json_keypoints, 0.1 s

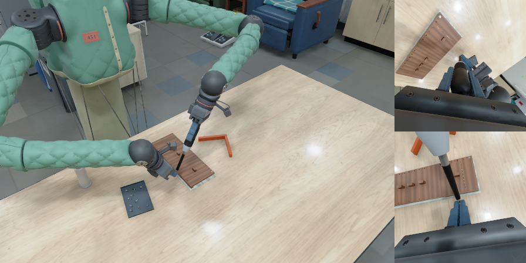R 750 -61 834, 0 53 -85, 100 0 0, 2. L 752 32 969, -1 -49 -87, 51 -75 42, 33. Base. Camera 1422 -450 1693, -61 46 -65, 62 78 -2
{"right": {"points": [750.7, -124.1, 936.3, 739.7, -61.1, 834.2, 761.3, -61.1, 834.1]}, "left": {"points": [752.5, 91.6, 1073.5, 765.2, 12.5, 980.3, 738.2, 51.8, 958.2]}, "base": [0.0, 0.0, 0.000]}

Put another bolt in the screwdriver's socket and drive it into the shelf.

{"right": {"points": [750.5, -124.0, 936.5, 740.3, -61.0, 834.4, 760.3, -61.1, 834.3]}, "left": {"points": [752.7, 89.7, 1072.0, 757.1, 22.7, 972.1, 746.8, 37.6, 963.6]}, "base": [0.0, -0.1, 0.000]}
